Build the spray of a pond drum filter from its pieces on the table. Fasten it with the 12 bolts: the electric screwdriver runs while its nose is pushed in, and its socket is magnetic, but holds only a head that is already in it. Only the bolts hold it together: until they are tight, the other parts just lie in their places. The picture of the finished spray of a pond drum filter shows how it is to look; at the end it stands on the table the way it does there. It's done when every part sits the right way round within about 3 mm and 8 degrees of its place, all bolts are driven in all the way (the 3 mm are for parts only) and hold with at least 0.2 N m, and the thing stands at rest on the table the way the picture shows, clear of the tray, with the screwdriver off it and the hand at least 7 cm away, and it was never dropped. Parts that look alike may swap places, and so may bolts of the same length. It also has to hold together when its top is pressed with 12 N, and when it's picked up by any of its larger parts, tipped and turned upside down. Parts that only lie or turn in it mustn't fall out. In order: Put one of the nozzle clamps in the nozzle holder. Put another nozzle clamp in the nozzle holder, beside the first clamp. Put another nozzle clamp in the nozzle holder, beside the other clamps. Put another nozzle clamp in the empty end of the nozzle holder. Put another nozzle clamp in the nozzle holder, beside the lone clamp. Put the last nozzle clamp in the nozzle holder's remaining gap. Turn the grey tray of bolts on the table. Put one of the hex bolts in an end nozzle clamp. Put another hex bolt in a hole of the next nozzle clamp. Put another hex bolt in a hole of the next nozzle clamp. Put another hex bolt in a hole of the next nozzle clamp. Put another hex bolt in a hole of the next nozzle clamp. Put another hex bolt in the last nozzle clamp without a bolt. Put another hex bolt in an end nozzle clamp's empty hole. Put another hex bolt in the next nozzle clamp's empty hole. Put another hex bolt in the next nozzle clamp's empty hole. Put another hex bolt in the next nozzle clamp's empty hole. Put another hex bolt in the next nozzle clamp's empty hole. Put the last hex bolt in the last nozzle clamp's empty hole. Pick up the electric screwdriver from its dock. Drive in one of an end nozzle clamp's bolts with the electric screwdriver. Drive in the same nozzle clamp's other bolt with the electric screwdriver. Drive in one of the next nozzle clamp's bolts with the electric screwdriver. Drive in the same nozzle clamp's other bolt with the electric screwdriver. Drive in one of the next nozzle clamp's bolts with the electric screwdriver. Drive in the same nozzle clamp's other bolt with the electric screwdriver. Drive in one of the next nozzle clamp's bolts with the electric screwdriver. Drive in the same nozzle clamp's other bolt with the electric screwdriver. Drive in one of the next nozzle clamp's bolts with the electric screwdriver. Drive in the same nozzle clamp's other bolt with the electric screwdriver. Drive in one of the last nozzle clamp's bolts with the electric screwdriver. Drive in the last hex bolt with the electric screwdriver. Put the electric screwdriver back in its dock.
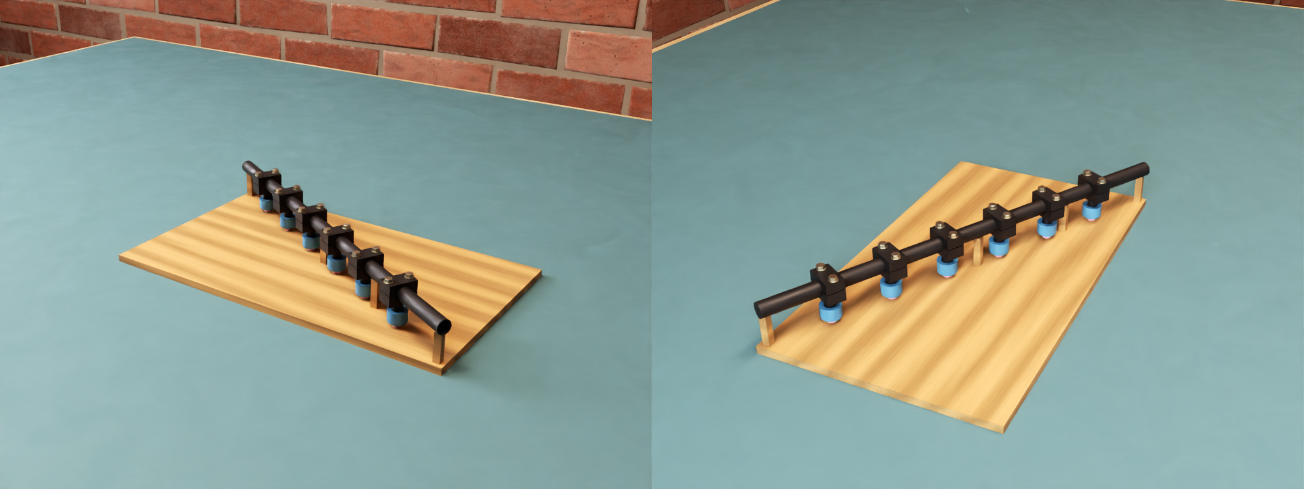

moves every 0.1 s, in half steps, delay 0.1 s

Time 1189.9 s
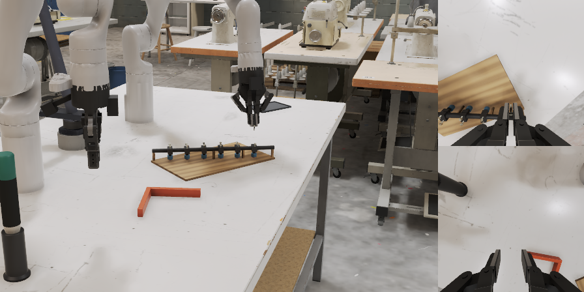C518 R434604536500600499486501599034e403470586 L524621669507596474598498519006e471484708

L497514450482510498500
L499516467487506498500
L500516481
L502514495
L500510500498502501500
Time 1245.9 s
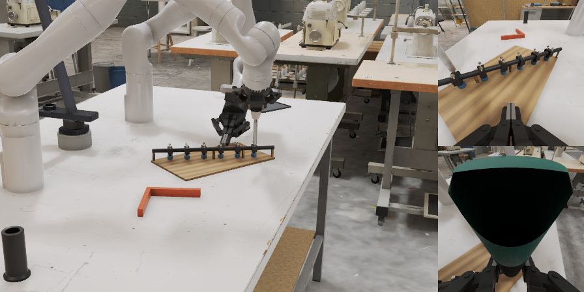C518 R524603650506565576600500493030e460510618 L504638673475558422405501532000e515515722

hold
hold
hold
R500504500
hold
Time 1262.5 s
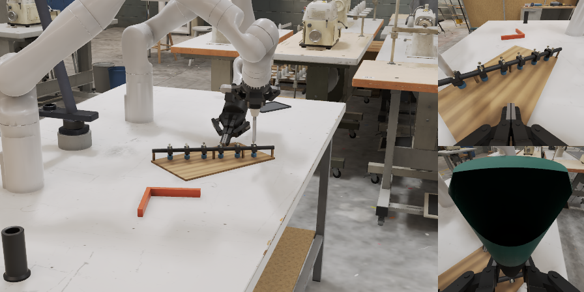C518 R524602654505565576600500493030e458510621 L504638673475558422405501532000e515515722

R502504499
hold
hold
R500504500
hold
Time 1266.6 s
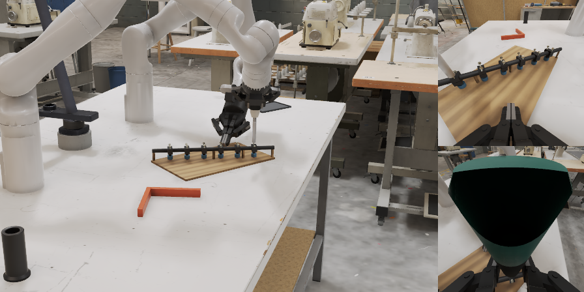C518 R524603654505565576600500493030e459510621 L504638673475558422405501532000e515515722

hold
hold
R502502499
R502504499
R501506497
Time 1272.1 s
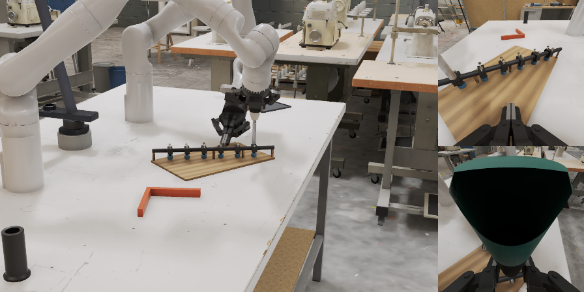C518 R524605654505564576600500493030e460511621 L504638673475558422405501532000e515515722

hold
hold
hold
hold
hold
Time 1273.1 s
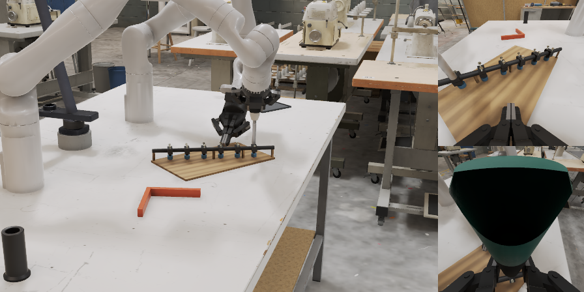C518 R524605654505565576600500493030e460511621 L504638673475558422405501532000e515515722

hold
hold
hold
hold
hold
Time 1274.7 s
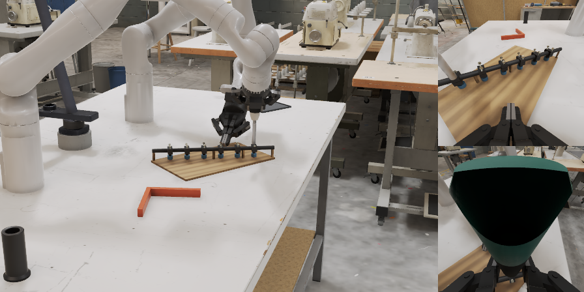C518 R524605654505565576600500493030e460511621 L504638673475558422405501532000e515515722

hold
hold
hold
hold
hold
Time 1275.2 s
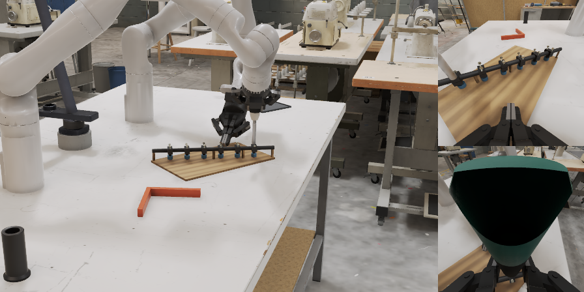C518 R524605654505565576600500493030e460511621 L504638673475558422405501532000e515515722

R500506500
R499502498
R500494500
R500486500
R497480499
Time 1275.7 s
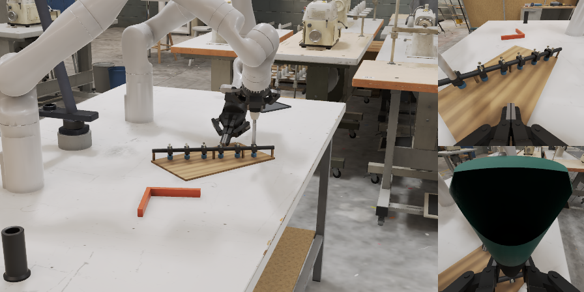C518 R524604654505564576600500493030e459511621 L504638673475558422405501532000e515515722

R494472496
R483470489
R469486485
R459498481e485482501
R460496478
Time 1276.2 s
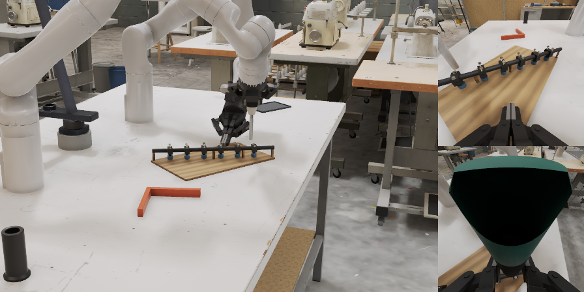C518 R521601652505565576600500493030e456506620 L504638673475558422405501532000e515515722

R467496480
R476498487
R489500493
R497498497
hold
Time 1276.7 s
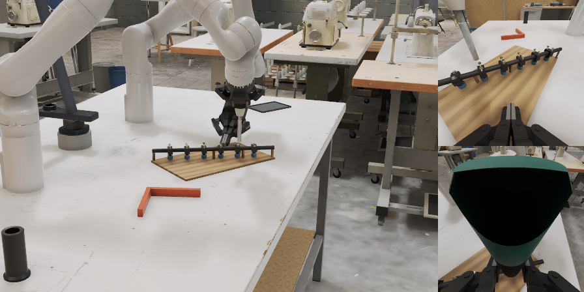C518 R513600648506565576600500493030e453503620 L504638673475558422405501532000e515515722

hold
hold
hold
hold
hold
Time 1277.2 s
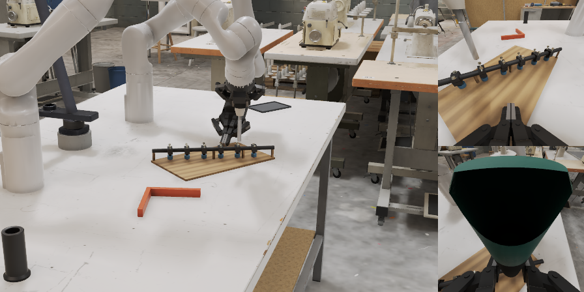C518 R513600648505565576600500493030e453503619 L504638673475558422405501532000e515515722

hold
hold
hold
hold
hold
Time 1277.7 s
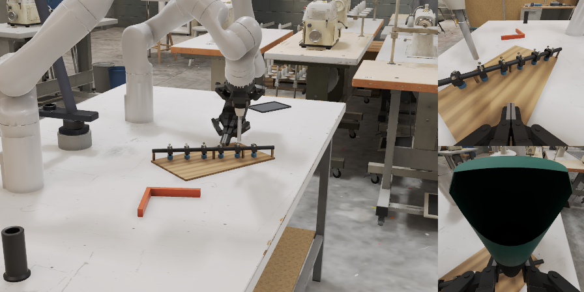C518 R513600648505565576600500493030e453503619 L504638673475558422405501532000e515515722

hold
hold
hold
hold
hold
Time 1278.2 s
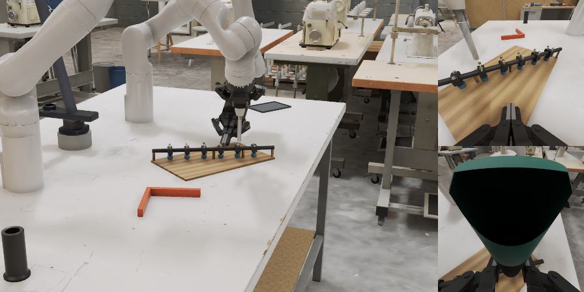C518 R513600648505565576600500493030e453503619 L504638673475558422405501532000e515515722

hold
hold
hold
hold
hold
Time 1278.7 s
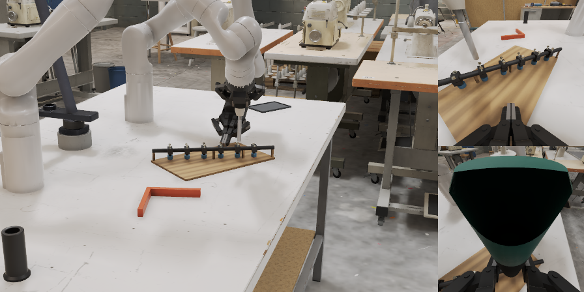C518 R513600648505565576600500493030e453503619 L504638673475558422405501532000e515515722

hold
hold
hold
hold
hold
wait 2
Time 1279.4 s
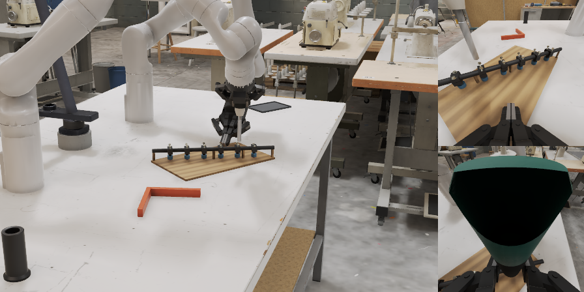C518 R513600648505565576600500493030e453503619 L504638673475558422405501532000e515515722

hold
hold
hold
hold
hold
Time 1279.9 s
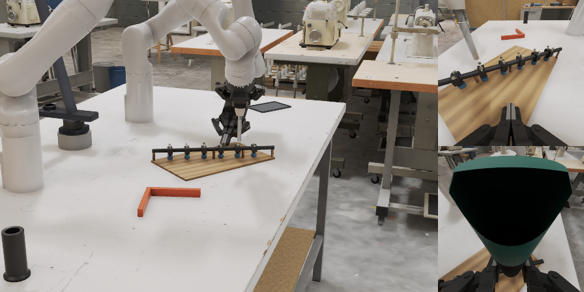C518 R513600648505565576600500493030e453503619 L504638673475558422405501532000e515515722

hold
hold
hold
hold
hold
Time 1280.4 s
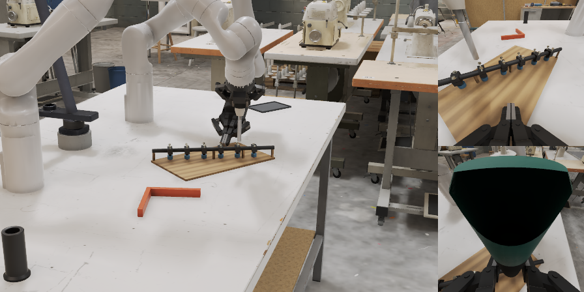C518 R513600648505565576600500493030e453503619 L504638673475558422405501532000e515515722

hold
hold
hold
hold
hold
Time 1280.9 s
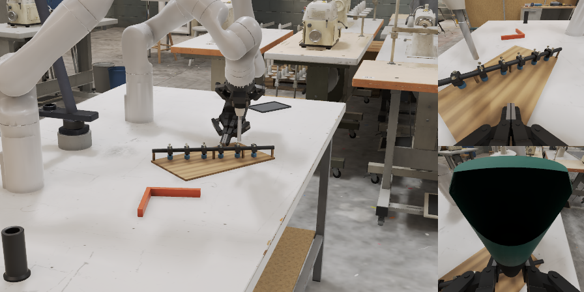C518 R513600648505565576600500493030e453503619 L504638673475558422405501532000e515515722

hold
hold
hold
hold
hold
hold
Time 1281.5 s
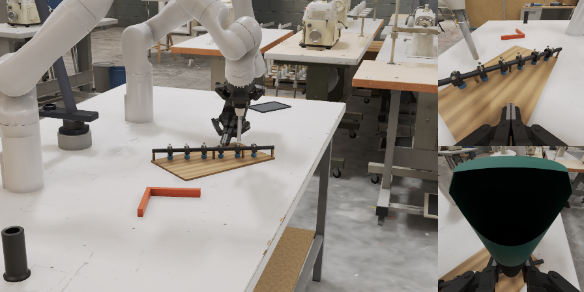C518 R513600648505565576600500493030e453503619 L504638673475558422405501532000e515515722

hold
hold
hold
hold
hold
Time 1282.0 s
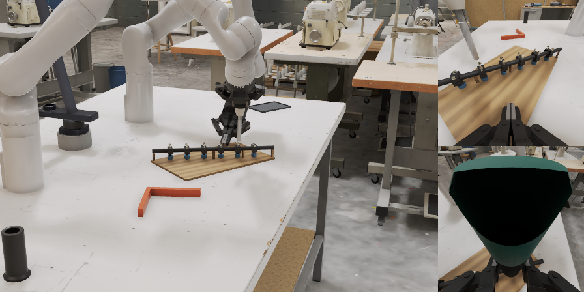C518 R513600648505565576600500493030e453503619 L504638673475558422405501532000e515515722

hold
hold
hold
hold
hold
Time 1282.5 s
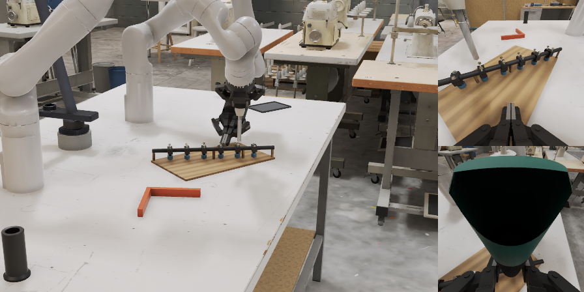C518 R513600648505565576600500493030e453503619 L504638673475558422405501532000e515515722

hold
R498500501
R498504501
R496506501
R498508501
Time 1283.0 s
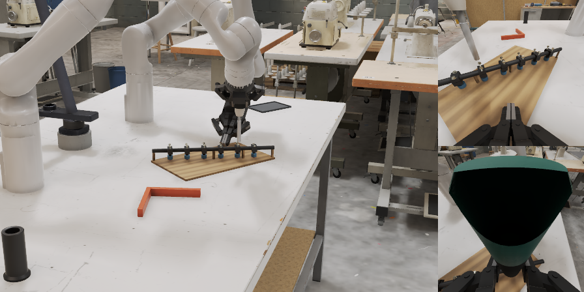C518 R513601648505565576600500493030e453503619 L504638673475558422405501532000e515515722

R500508500
hold
R502504499
hold
hold
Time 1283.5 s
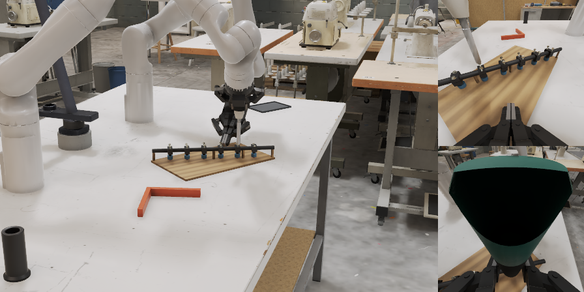C518 R513602648505565576600500493030e454504620 L504638673475558422405501532000e515515722

R500504500
hold
hold
R498504501
hold
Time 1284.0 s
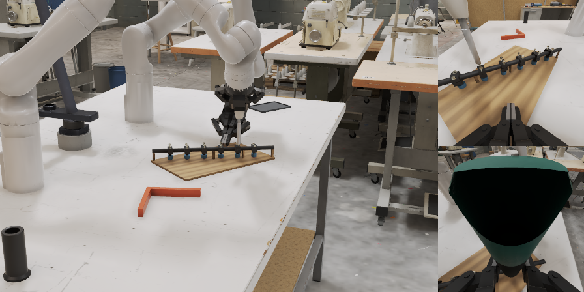C518 R513602649505565576600500493030e454504620 L504638673475558422405501532000e515515722

hold
hold
hold
hold
hold
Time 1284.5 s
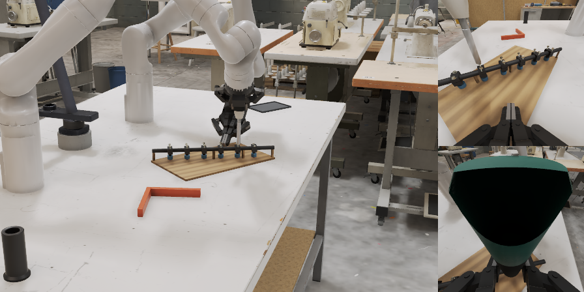C518 R513602649505565576600500493030e454504620 L504638673475558422405501532000e515515722

hold
hold
hold
hold
hold
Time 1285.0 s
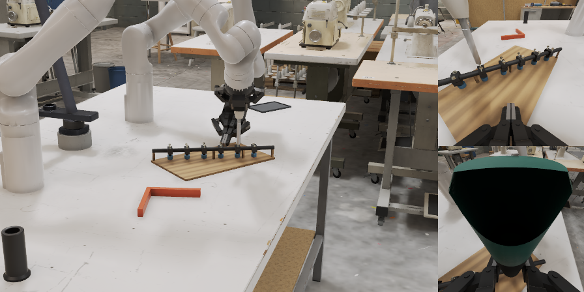C518 R513602649505565576600500493030e454504620 L504638673475558422405501532000e515515722

hold
hold
hold
hold
hold
hold
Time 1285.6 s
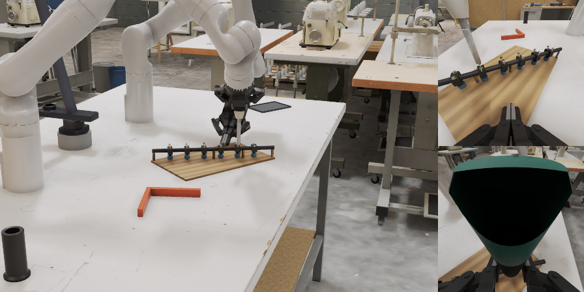C518 R513602649505565576600500493030e454504620 L504638673475558422405501532000e515515722

hold
hold
hold
hold
hold
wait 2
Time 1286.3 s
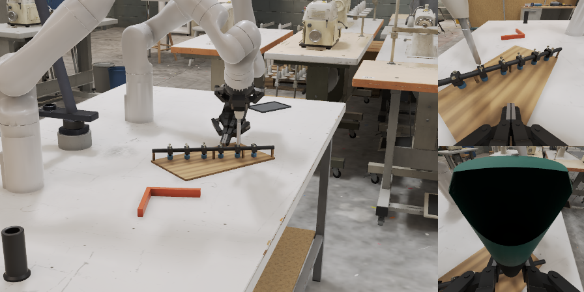C518 R513602649505565576600500493030e454504620 L504638673475558422405501532000e515515722

hold
hold
hold
hold
hold
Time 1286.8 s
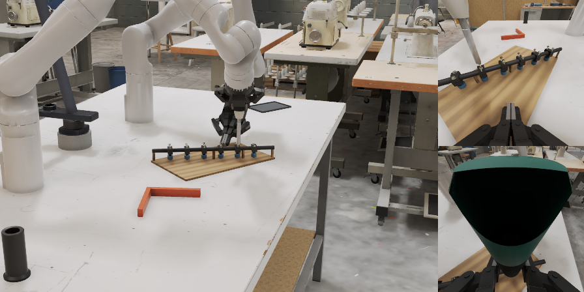C518 R513602649505565576600500493030e454504620 L504638673475558422405501532000e515515722

hold
hold
hold
hold
hold
hold
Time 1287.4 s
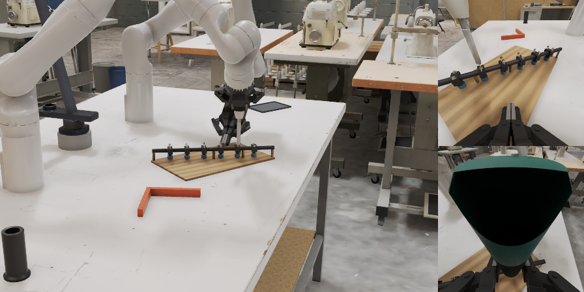C518 R513602649505565576600500493030e454504620 L504638673475558422405501532000e515515722

hold
hold
hold
R498506501
hold
R498508501
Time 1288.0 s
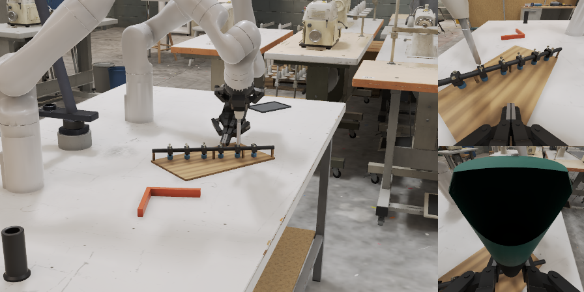C518 R513602649506565576600500493030e454504620 L504638673475558422405501532000e515515722

R498510501
R497512499
R499512498
R499514498
R498514501
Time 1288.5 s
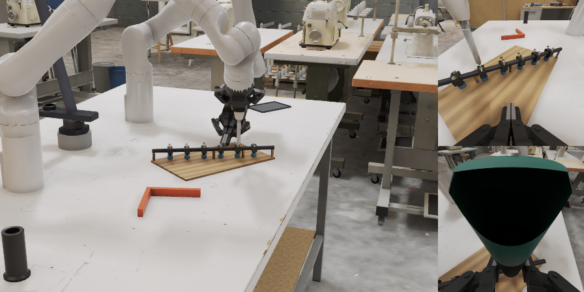C518 R513603648506565576600500493030e454504620 L504638673475558422405501532000e515515722

hold
hold
hold
hold
hold
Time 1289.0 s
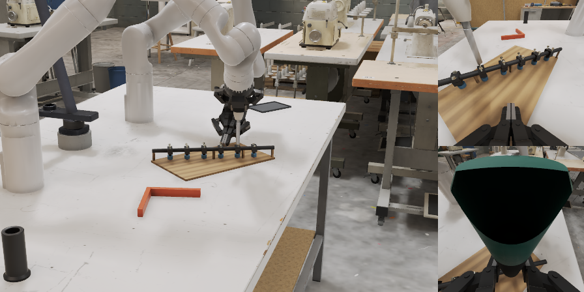C518 R513603649505564576600500493030e454504620 L504638673475558422405501532000e515515722

R500512500
hold
R500510500
hold
hold
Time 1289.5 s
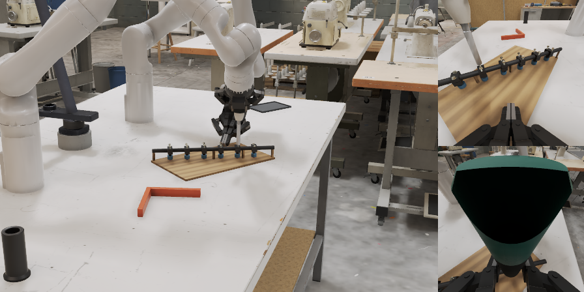C518 R513604649505565576600500493030e455505620 L504638673475558422405501532000e515515722

hold
hold
hold
R498510501
hold
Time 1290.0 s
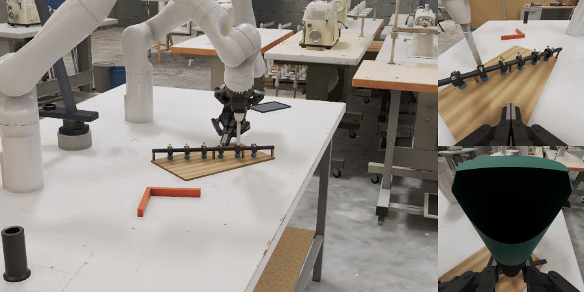C518 R513604649505565576600500493030e455505619 L504638673475558422405501532000e515515722

hold
hold
hold
R497510499
hold
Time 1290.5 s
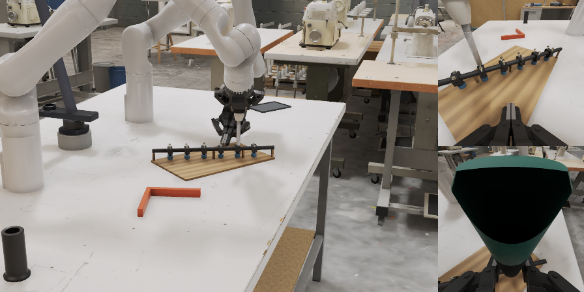C518 R513604649505565576600500493030e455504620 L504638673475558422405501532000e515515722

hold
R499510498
hold
hold
hold
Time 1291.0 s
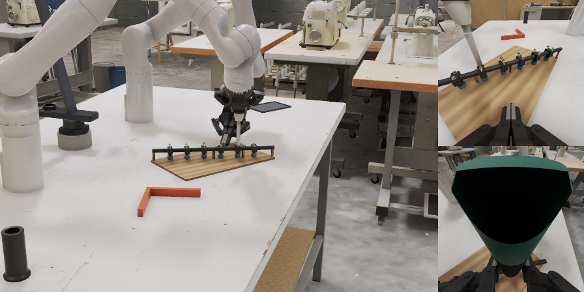C518 R513604649505564576600500493030e455505619 L504638673475558422405501532000e515515722

R500510500
hold
hold
hold
hold
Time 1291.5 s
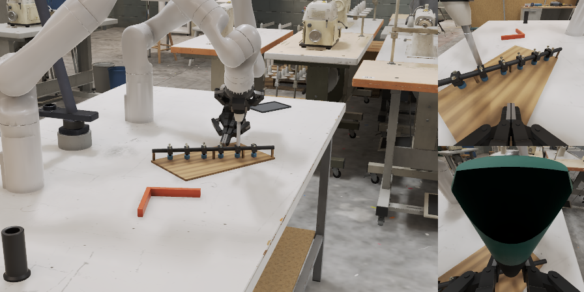C518 R513604649505565576600500493030e455505619 L504638673475558422405501532000e515515722

R497510499
hold
hold
hold
R498510501
